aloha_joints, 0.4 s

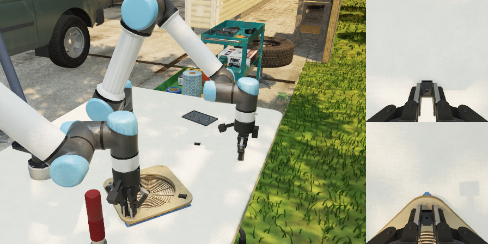R joints 25 12 124 136 90 109, 418 -106 55, 0 -1 -100, -99 -10 0, 15. L joints -9 25 111 135 90 -1, 627 377 26, -1 0 -100, -14 99 0, 15. Camera 871 -792 732, -35 83 -44, 92 39 1
[-0.162, 0.438, 1.931, 2.362, 1.572, -0.025, 0.17, 0.439, 0.210, 2.172, 2.379, 1.576, 1.908, 0.17]

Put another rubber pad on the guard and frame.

[-0.159, 0.405, 1.926, 2.324, 1.572, -0.013, 0.00, 0.439, 0.210, 2.172, 2.380, 1.576, 1.908, 0.29]
